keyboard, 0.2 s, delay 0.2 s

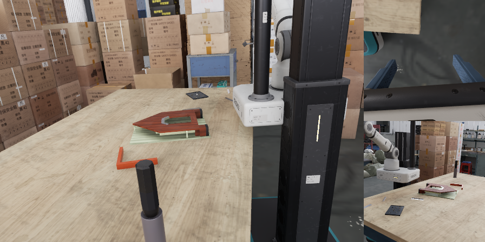R 468 298 1719, 0 100 -1, 11 1 99, 101. Base. Camera 427, -3 34 94, 100 8 0

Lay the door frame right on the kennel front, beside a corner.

> a33 f7 s8
